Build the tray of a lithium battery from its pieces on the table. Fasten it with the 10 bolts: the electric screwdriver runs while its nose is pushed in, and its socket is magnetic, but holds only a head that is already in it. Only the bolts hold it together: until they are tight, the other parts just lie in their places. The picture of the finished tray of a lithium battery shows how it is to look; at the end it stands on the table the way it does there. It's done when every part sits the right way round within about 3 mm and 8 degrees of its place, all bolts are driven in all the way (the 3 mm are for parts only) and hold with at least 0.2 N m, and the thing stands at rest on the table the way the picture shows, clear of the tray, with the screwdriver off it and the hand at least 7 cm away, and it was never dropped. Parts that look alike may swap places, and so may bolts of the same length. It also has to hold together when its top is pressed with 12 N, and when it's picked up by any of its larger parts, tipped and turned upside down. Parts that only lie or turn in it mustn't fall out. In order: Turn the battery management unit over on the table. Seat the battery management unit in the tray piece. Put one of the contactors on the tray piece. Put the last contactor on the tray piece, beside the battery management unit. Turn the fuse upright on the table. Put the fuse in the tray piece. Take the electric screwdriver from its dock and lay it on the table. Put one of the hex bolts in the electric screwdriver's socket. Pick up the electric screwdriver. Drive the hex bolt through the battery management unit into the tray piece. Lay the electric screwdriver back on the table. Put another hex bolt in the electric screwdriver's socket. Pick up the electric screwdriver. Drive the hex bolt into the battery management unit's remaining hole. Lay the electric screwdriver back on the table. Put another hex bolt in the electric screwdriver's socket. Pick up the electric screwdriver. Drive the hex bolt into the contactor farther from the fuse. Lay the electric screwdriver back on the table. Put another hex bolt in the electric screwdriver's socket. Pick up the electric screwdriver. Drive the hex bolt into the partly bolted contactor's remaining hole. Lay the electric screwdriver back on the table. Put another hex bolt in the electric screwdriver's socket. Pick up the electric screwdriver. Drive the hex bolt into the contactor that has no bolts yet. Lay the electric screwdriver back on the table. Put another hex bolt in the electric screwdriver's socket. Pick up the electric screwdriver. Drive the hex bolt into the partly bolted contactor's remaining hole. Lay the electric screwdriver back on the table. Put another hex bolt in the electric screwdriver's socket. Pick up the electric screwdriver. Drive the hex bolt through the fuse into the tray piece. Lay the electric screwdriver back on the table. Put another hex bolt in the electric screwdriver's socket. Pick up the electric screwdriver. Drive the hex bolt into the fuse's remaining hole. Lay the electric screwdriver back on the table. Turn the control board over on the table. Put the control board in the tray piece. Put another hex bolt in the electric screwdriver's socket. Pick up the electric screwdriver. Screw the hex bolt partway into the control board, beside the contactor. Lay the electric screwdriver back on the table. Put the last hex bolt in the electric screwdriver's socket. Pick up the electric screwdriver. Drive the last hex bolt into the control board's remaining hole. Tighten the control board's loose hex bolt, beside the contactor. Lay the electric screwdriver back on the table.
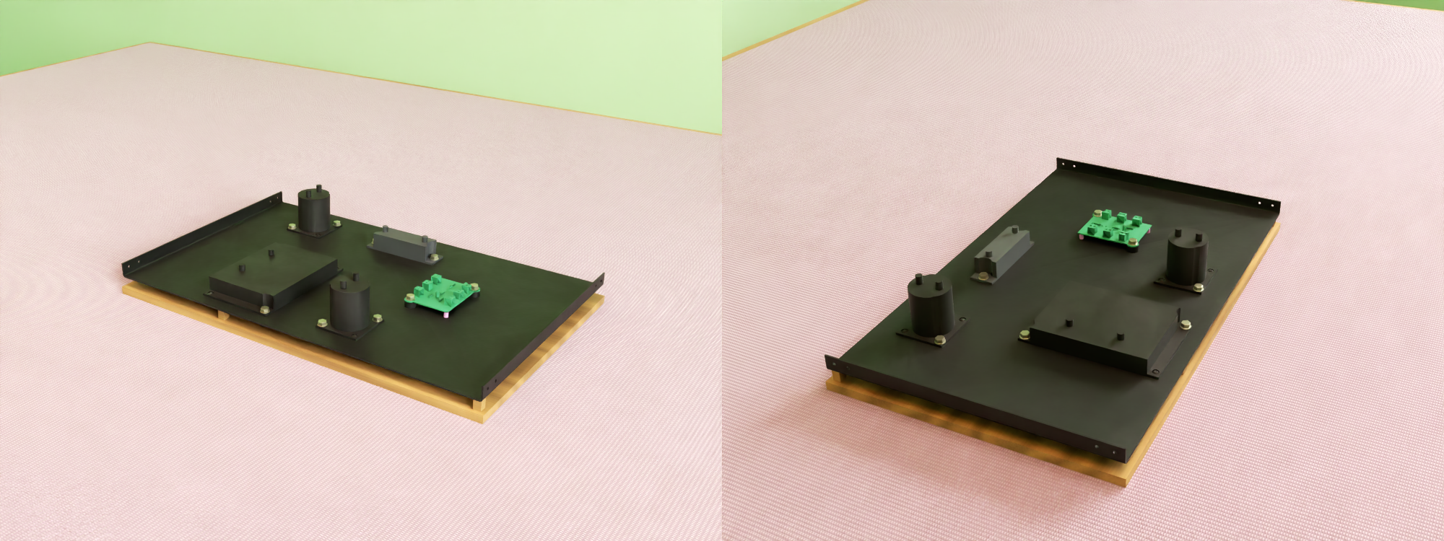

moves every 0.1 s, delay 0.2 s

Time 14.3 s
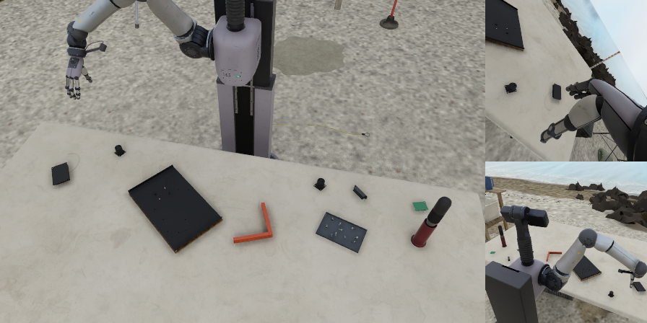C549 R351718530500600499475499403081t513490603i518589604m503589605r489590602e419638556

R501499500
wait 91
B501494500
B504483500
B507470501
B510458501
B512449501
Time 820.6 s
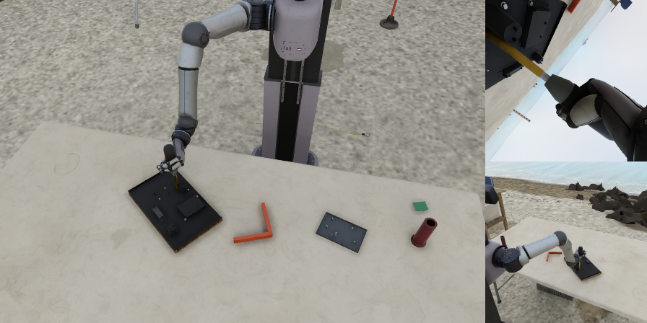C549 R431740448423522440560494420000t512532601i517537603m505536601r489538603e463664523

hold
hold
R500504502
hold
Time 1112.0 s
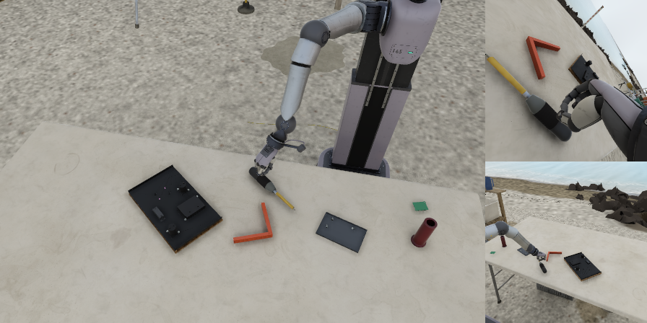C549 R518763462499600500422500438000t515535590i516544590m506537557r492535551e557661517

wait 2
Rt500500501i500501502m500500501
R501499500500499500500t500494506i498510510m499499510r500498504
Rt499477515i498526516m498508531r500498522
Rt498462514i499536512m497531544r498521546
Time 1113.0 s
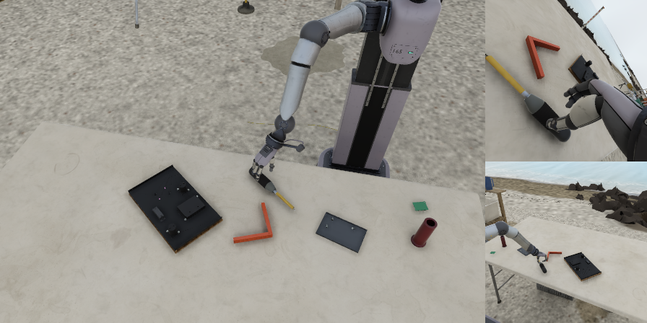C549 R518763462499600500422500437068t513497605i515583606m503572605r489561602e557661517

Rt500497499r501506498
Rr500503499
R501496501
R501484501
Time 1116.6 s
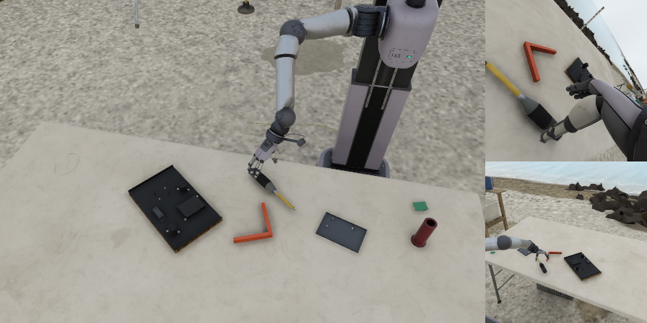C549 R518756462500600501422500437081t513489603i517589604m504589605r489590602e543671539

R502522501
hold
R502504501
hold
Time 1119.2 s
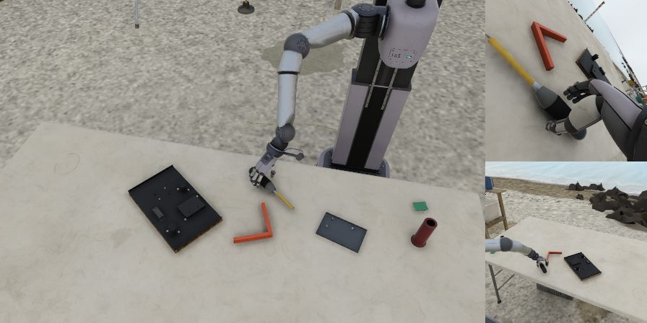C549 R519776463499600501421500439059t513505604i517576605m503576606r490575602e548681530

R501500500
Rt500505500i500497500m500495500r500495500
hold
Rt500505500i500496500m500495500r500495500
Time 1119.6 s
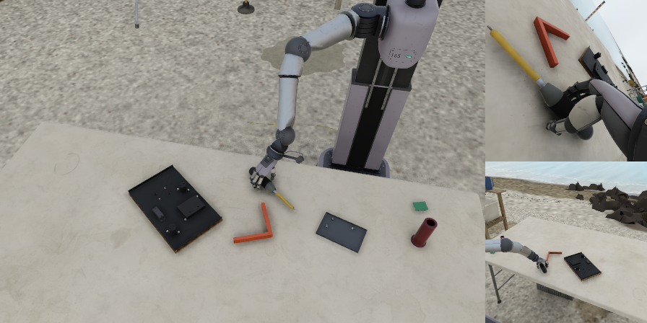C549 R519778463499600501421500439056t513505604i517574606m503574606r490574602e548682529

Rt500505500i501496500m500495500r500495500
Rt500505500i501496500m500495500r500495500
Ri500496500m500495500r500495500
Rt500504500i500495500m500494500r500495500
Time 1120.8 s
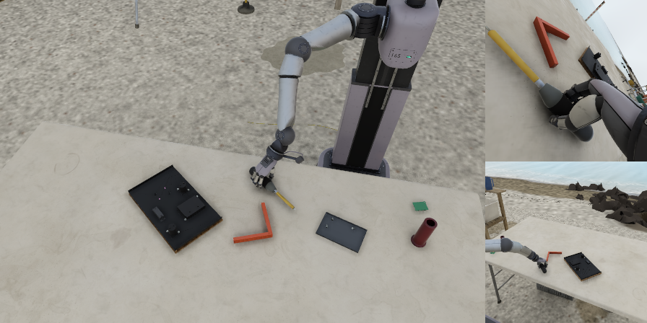C549 R519778462499600501421500439032t513514605i518558606m503560606r490561602e548682529

Rt504539484i499479492m500487495r500494498
hold
Ri500478492m501487495
hold
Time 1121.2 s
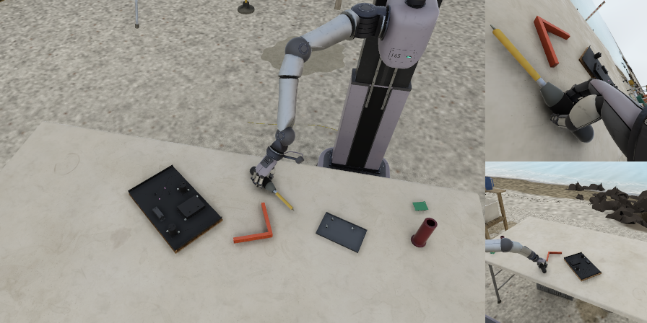C549 R519778463499600501421500439026t514519604i517557605m503557605r489558602e548682529

R501496501t501536484
R501488501
R501477501
R501463501
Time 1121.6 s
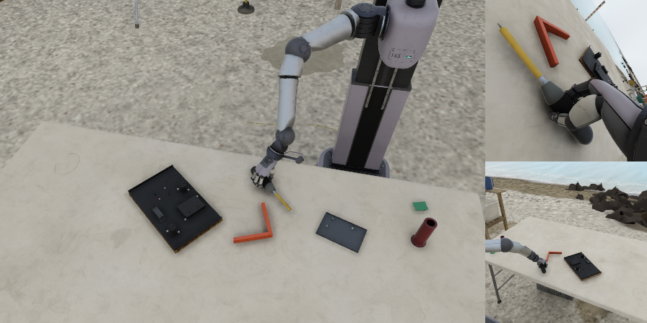C549 R519778463499600501421500439025t515519604i518557605m503557605r489558601e548682530

R501455501t500536484e490478519
R501450500502499501500
R502450500504498503500
R503455499509496507500
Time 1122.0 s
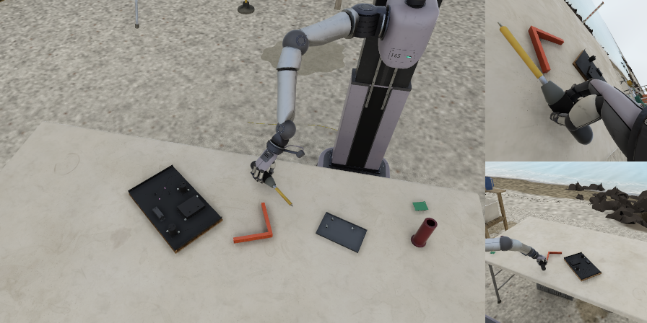C549 R519768463499600501421500439025t515519604i518557605m503557605r489558601e545676534

R503461498514493512500t500536484
R504469497520489517500
R504476497524487522500
R506481497526485526500
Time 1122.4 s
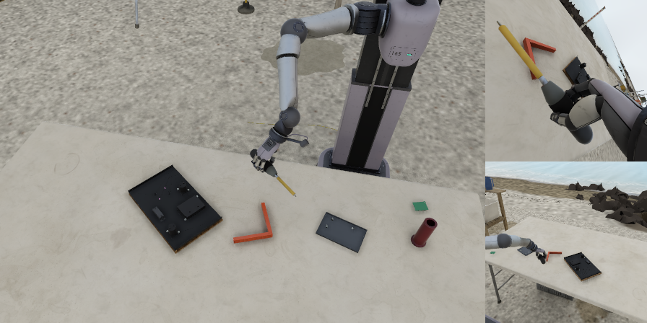C549 R519751462489599512424500435025t514519604i518557605m503557605r489558601e545667535

R506484498526485528500
R507485498525484530500
R507487499523484531500
R506488500522484532500
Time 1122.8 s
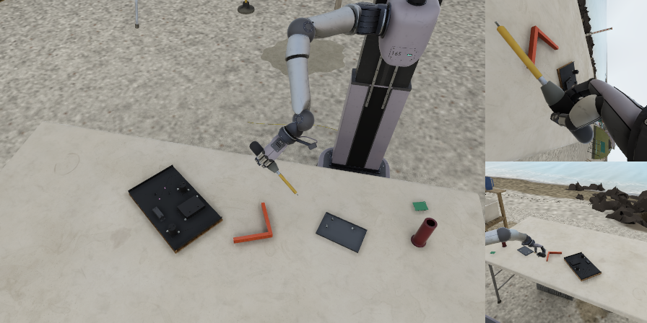C549 R519745462457583536437501422025t514519604i518557605m503557605r489558601e551663524

R506489501520484532500t500536484r501496499
R505489501519484533500
R505488501517483534500
R505490501515484533500e519511482
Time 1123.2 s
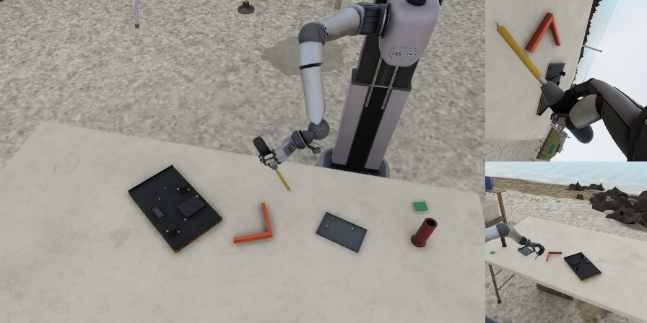C549 R520740462424549542453502412025t514519604i518557605m503557605r490558601e559663515

R504493501512485531500
R503499501509488526500
R503504501507491521500
R503506501504494513500
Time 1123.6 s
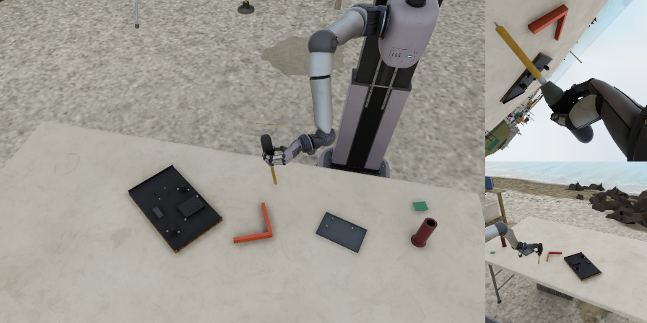C549 R520736461405509531470503405025t514519604i518557605m503557605r490558601e565667509

Rt499535484
hold
hold
hold
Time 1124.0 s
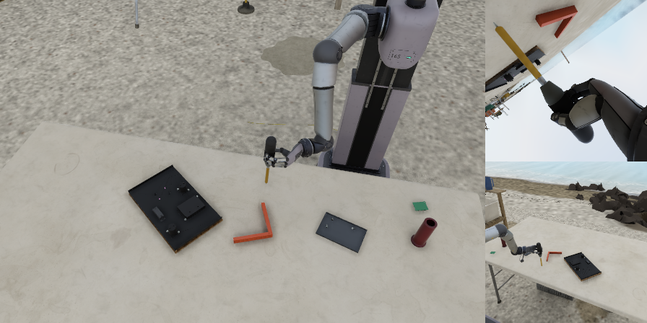C549 R521737461403493524476503403025t513519604i518557605m503557605r490558601e568671507

hold
hold
Rt501535484
hold
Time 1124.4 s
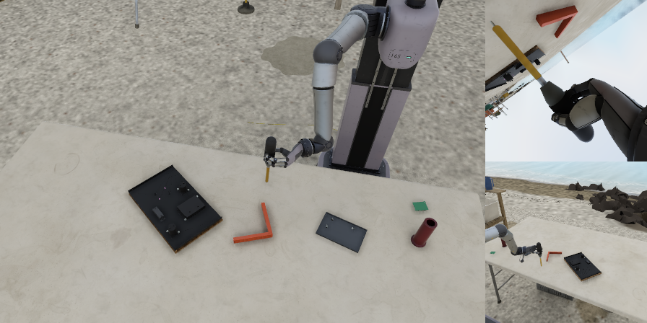C549 R521738461403493524476504403024t513520604i518556605m503557605r490559601e568671507

hold
Rt501535485m501487495
hold
hold
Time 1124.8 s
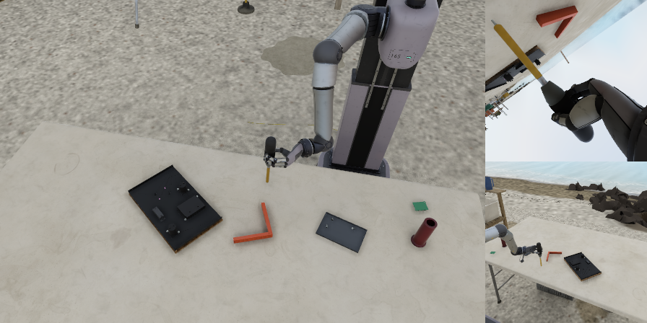C549 R521738461403493524476504403024t513520604i518556605m503557605r490559601e568671507

hold
hold
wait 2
R501500501
R501502501
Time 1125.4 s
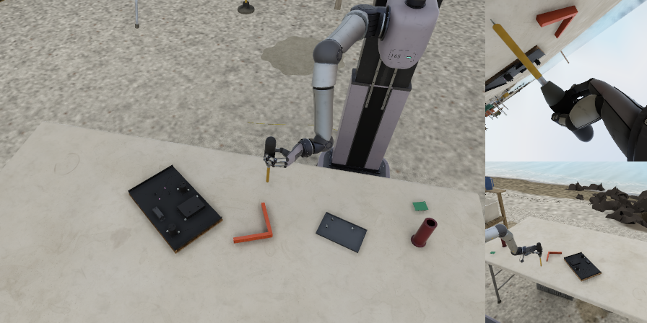C549 R521738461403493524476504403024t513520604i519556605m504557605r490559601e568671507

R501504500t502535484
R502505500
R502505500
R502504501
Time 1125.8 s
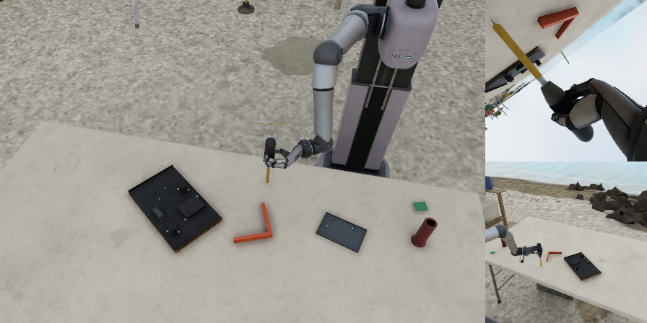C549 R521739461403493524476504403024t513520604i519556605m504557605r490559601e568673506

R502504502
R502504502
R501498501
hold
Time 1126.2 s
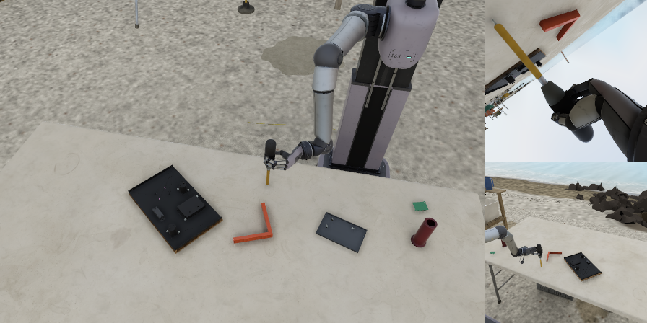C549 R521741461403493524476503403024t513520604i518556605m504557605r490559601e568674506

hold
hold
hold
hold
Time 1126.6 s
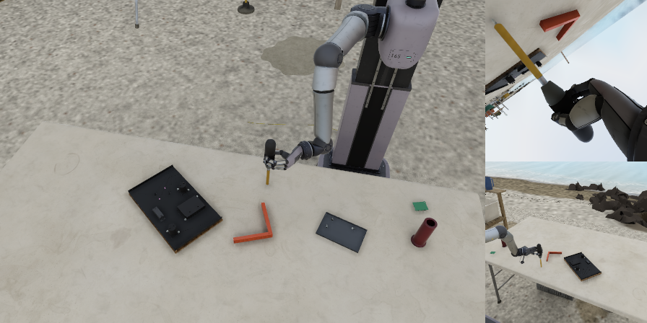C549 R521741461403493524476503403024t513520604i518556605m504557605r490559601e568674506

Rt502535485
hold
hold
hold
hold
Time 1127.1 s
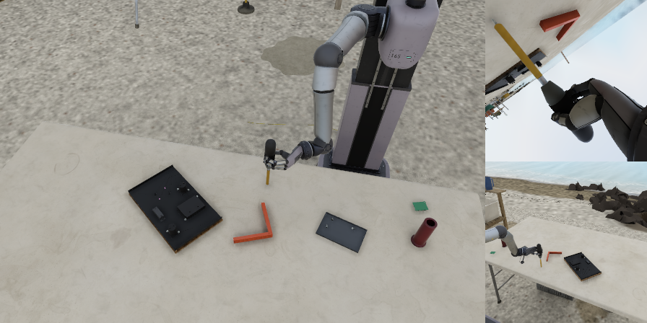C549 R521741461403493524476503403024t513520604i518556605m504557605r490559601e568674506

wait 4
Rt501522493i499487496m500492497r500497500
Rt500504500i500498500m500498500r500499500
Rt500499500i500501500m500501500r500501500
Rt500498500i500503500m500503500r500503500
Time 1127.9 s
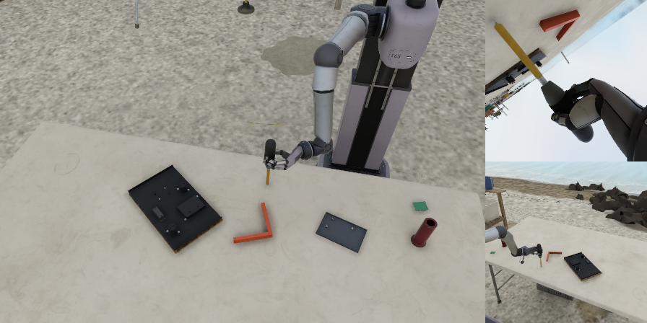C549 R521741461403493524476503403025t514519604i518556605m504557605r490559602e568674506

Rt499498499i500503500m500504500r500504500
Ri500503500r500504500
R499499501500500499500m500501500r500501500
R494499502498500495500r500499500
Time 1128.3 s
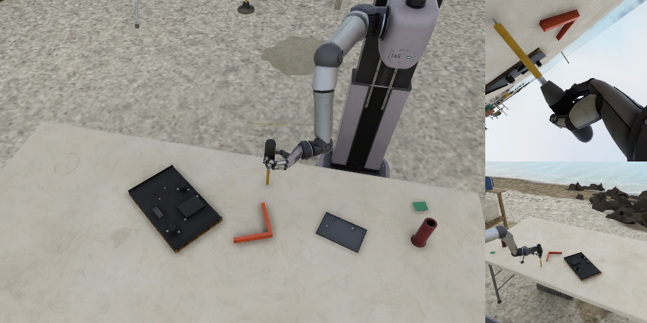C549 R521740461403493524476503403031t514516604i519560605m504561605r490562602e568674506

R488499503496500491500t500501501i499500500m499500500
R484499504495500488500i499500500
R485499504496500489500i499500500
R490499503497500492500
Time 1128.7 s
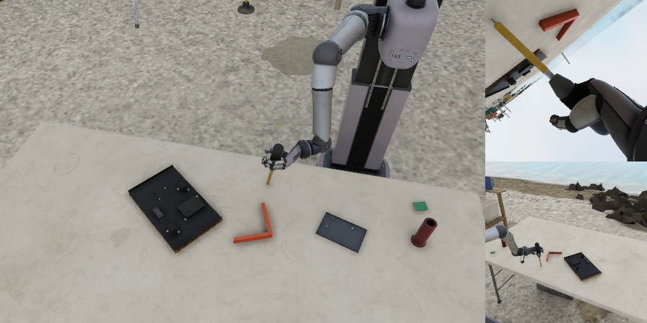C549 R518741461403501524476502403033t513516604i518561605m504561605r490562602e565672508

hold
hold
Rt499505500i500495500m500495500r500496500
hold
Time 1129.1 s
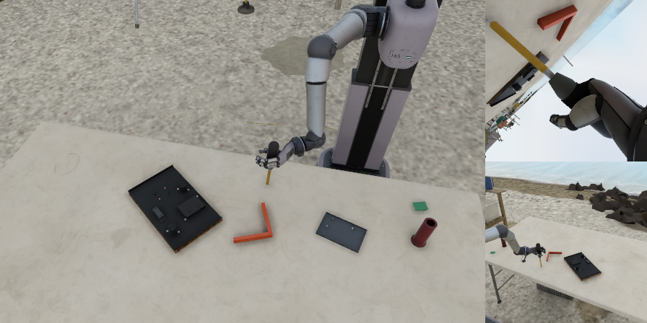C549 R514741462403510524476501403032t513516605i518561605m503561605r490562602e563670510

Rt500505500i500495500m500495500r500496500
Rt500505500i500494500m500495500r500496500
Rt500505500i500495500m500495500r500496500
Rt500505500i500494500m500495500r500496500
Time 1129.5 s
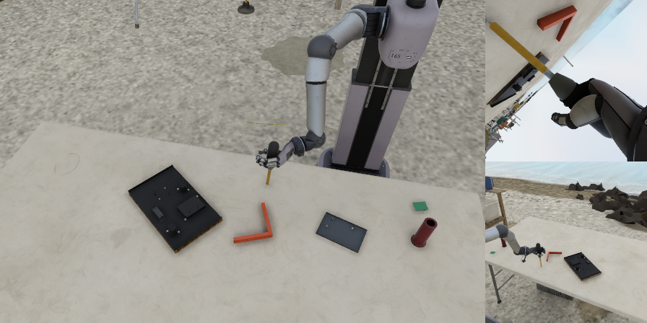C549 R514741462403510524476501403023t513521605i518557605m503557605r490558602e563670510

Rt500505500i500494500m500495500r500496500
Rt500505500i500494500m500495500r500496500
Rt500503500m500495500r500496500
Rt500499500i500500499m500495500r500496500
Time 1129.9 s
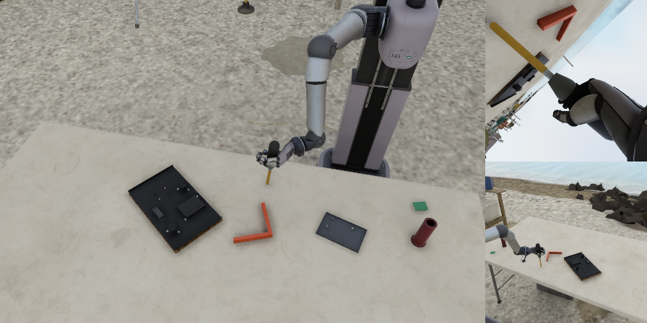C549 R514741462403510524476501403010t513527605i518549606m503550605r490553602e563670510

Rm500495500r500496500
Rt500507498i500495498m500499499r500492500
Rt502522492i499487496m500496497r500492500
Rt504533483i499480492m500493495
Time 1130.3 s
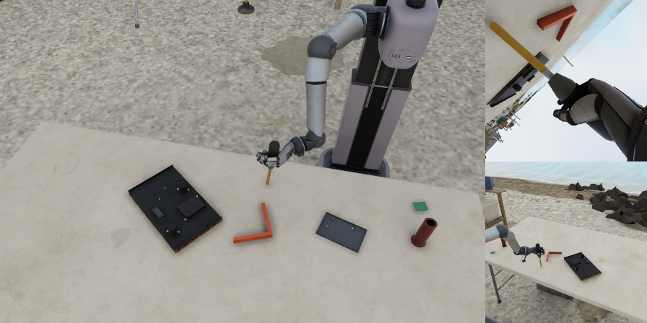C549 R514741462403510524476501403007t513527605i518548605m503544606r490548602e563670510

Rt505532481i499480490m501492495
Rt504526485i499480489r501495497
Rt504523487i499479489r501494497
Rr501496498
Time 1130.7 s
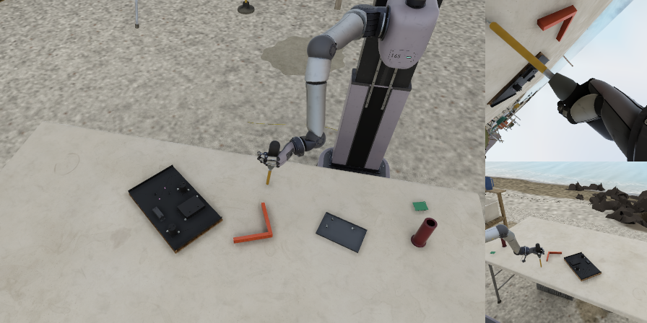C549 R514741462403510524476501403000t513539600i517544604m504540602r490541602e563670510

Rr500499500
hold
hold
hold
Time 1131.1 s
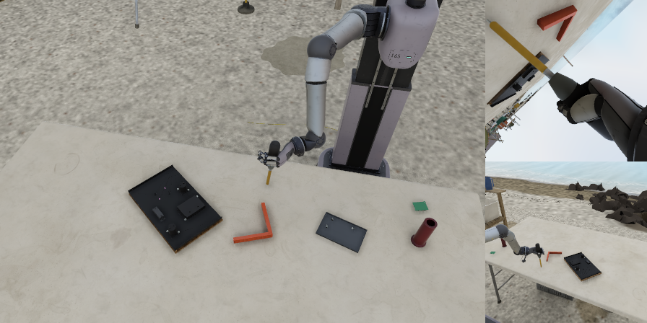C549 R514741462403510524476501403000t513539601i518543604m505540602r490538600e563670510

Rr500499499
hold
hold
Ri498479488
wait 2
Rt503522488
hold
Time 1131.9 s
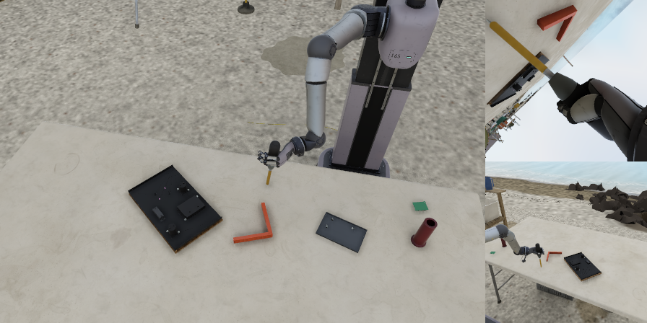C549 R514741462403510524476501403000t513539601i517543604m505540602r490538600e563670510

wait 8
Rt503521489
R502494501
R503481501
R503466501
R502456502
R501453503e493465516
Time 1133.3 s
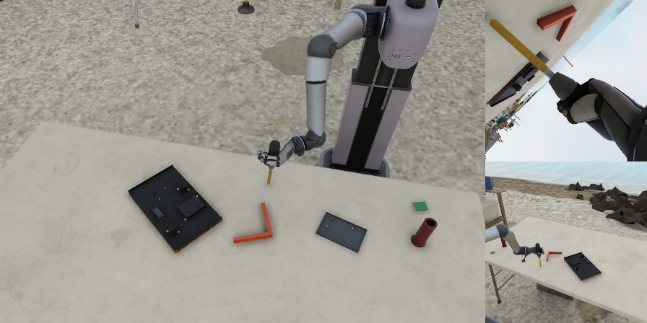C549 R515738462403510524476502403000t513539601i517543604m505540602r490538600e563665511

R500452503
R500456502i498478487
R501470502r500499499
hold
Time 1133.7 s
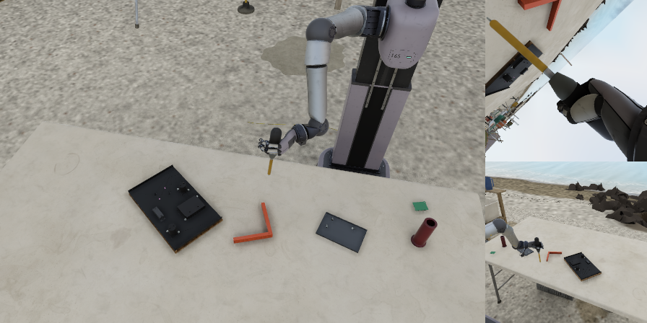C549 R514723463403510524476501403000t513539601i517543604m505540602r490538600e561653517

Ri498479488
hold
hold
hold
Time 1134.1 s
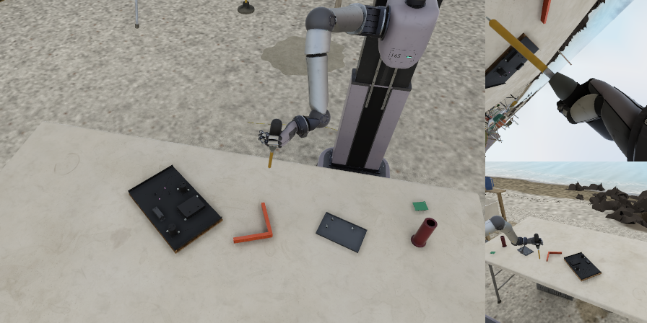C549 R515718463403510524476502403000t513539601i518543604m505540602r490537599e561651518

hold
B502496500
Ri498478487 B506489500
B511480500
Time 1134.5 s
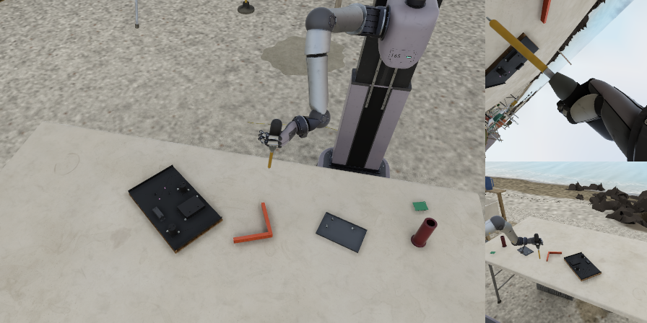C549 R514718463403510524476501403000t513539601i518543604m505540602r490537599e560651518

Rt503520489 B516471500
Rt503520490 B520463499
B524456499
B527451500
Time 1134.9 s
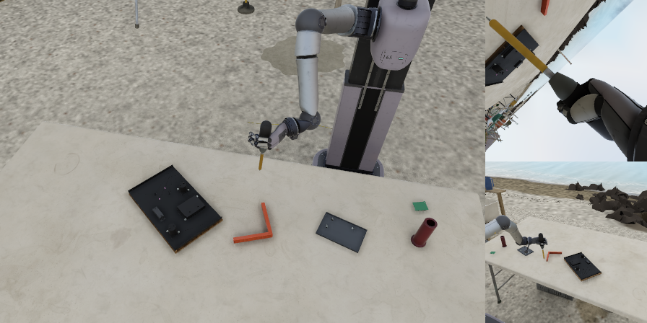C549 R501718460403510524476501403000t513539601i518543604m505540602r490537599e547651515

B529447500
B531443499
R501498500 B532441499
B532442499
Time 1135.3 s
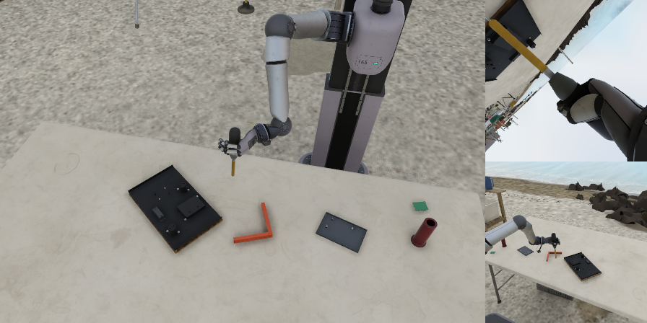C549 R475718453403510524476501403000t513538601i518543604m505540602r490537599e521651508

B531443500
B530446500
B527450499
Rt502520490 B524456499
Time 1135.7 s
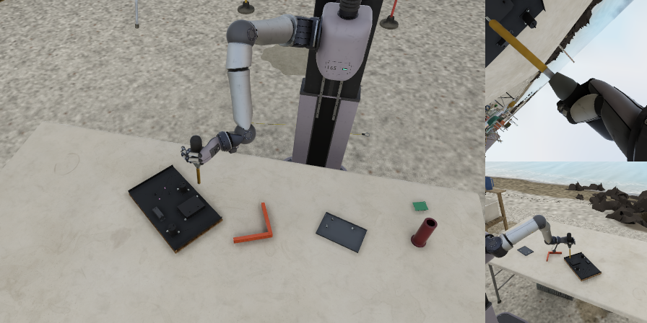C549 R447718445403510524476501403000t513538601i518543604m505540602r490537599e494651500

B521462500
B517470500
B512478500
B507487500
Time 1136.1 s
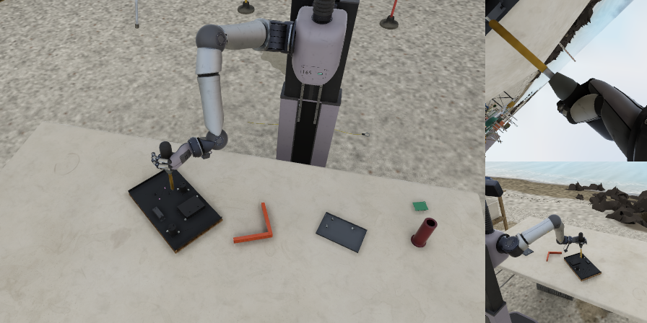C549 R428718440404510524476501403000t513538601i518543604m505540602r490537599e475651495

hold
hold
hold
Ri498478486
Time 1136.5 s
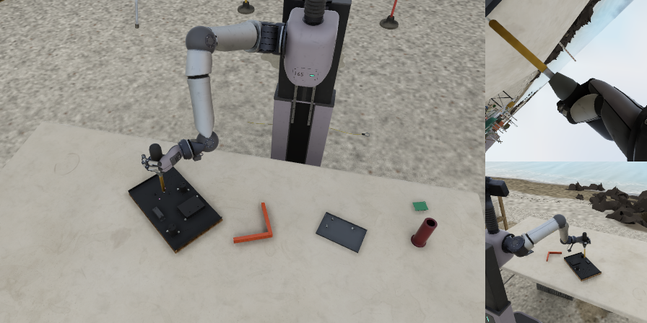C549 R425718439403510524476501403000t513538601i518543604m505540602r490537599e471651494

hold
hold
hold
Rt503520490i498479487
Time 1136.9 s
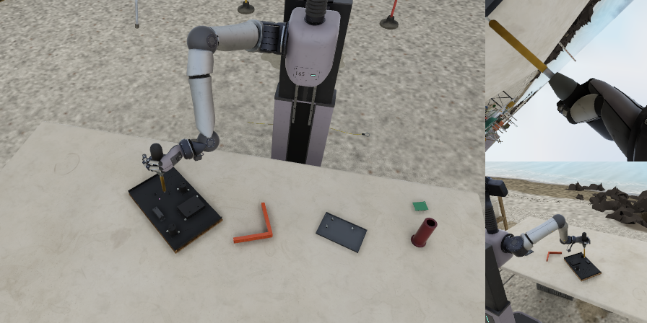C549 R424718439404510524476501403000t513538601i518542603m505540602r490537599e471651494

hold
hold
hold
hold
hold
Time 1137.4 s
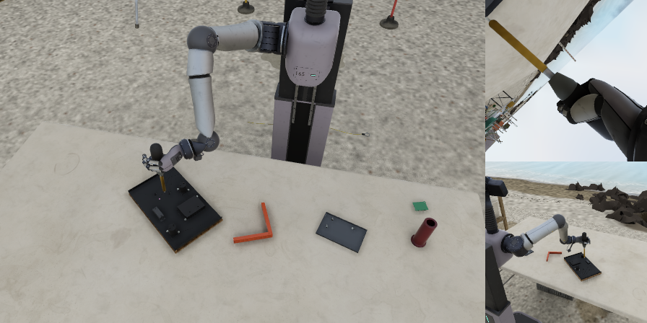C549 R425718439404510524476501403000t513538601i518542603m505540602r490537599e471651494

hold
R509501501499500498500
R523507501498500496500i498478487
R537512501497499494500
R545515500497499494500t503520491
R538512500498499494500i498478486
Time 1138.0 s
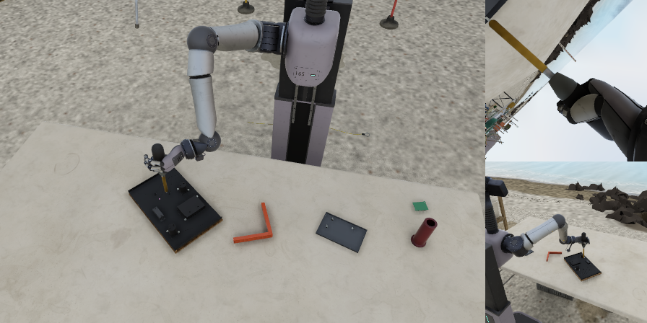C549 R429720439404512524476501403000t513538601i518542603m505540602r490537599e472651493

R524507500
R510502501t503522489
Ri498479487m499497498r500500501
hold
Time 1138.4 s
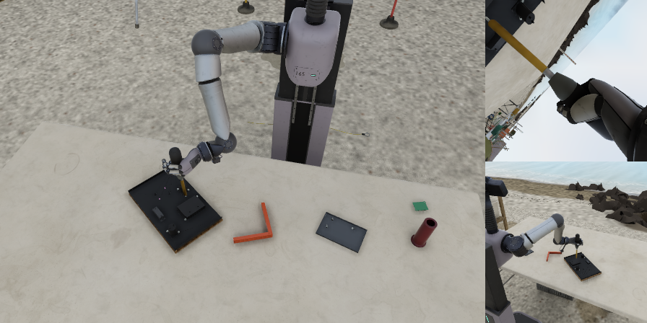C549 R440724439404518523477500403000t513537602i518541603m505539602r490537599e475652490

hold
Rr501498499
Rt504521489r501497499
hold
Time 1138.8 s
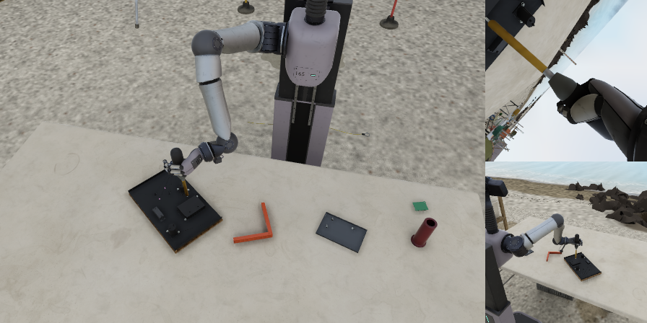C549 R440724439404518523477500403000t512537602i518541603m504539602r490538600e475652490

Rr500499499
Rr500499499
Rt505520490
hold
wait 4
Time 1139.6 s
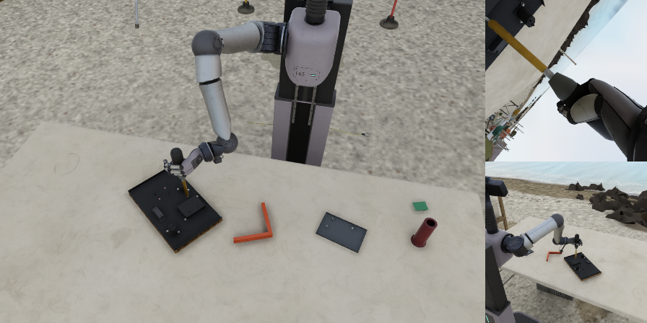C549 R440724439404518523477500403000t512538601i518541603m504539602r490537599e475652490

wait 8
Rt505521490
hold
hold
hold
Rt506521489
hold
hold
R500498499
R492498493499500500500
R483499485e497509499
